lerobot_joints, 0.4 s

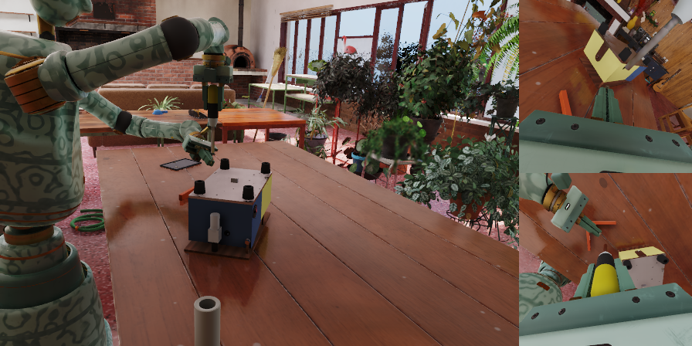R joints 123 17 -97 80 -107 113 -32, 536 -61 300, 0 1 -100, 85 -53 0, 33. L joints 57 29 -59 86 -77 50 -60, 540 -14 113, 8 -96 -28, -91 -19 38, 2. Torso joints 255. Base. Camera 182 -1217 459, 39 87 -29, 92 -40 4
{"right_j1.pos": 123.3, "right_j2.pos": 16.9, "right_j3.pos": -97.4, "right_j4.pos": 80.2, "right_j5.pos": -106.7, "right_j6.pos": 113.3, "right_j7.pos": -32.3, "right_grip.pos": 30, "left_j1.pos": 56.7, "left_j2.pos": 29.4, "left_j3.pos": -59.3, "left_j4.pos": 85.7, "left_j5.pos": -77.0, "left_j6.pos": 50.4, "left_j7.pos": -60.0, "left_grip.pos": 1, "t1.pos": 254.8, "forward.pos": 0.0, "left.pos": 0.0, "turn_left.pos": 0.0}

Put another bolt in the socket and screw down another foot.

{"right_j1.pos": 123.3, "right_j2.pos": 16.9, "right_j3.pos": -97.3, "right_j4.pos": 80.2, "right_j5.pos": -106.6, "right_j6.pos": 113.3, "right_j7.pos": -32.4, "right_grip.pos": 20, "left_j1.pos": 52.3, "left_j2.pos": 23.6, "left_j3.pos": -54.7, "left_j4.pos": 83.1, "left_j5.pos": -75.1, "left_j6.pos": 49.6, "left_j7.pos": -85.5, "left_grip.pos": 0, "t1.pos": 254.9, "forward.pos": 0.0, "left.pos": 0.0, "turn_left.pos": 0.0}
